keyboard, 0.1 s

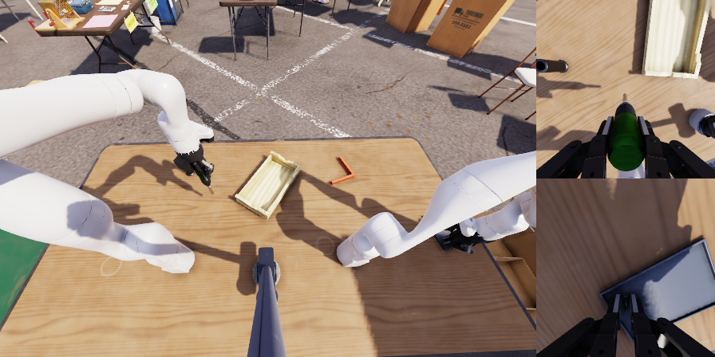R 736 784 208, 0 100 0, 32 0 95, 12. L -230 547 378, 1 100 1, 88 -1 -48, 33. Camera 1573, 0 84 54, 100 0 0

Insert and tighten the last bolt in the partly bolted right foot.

L> x10
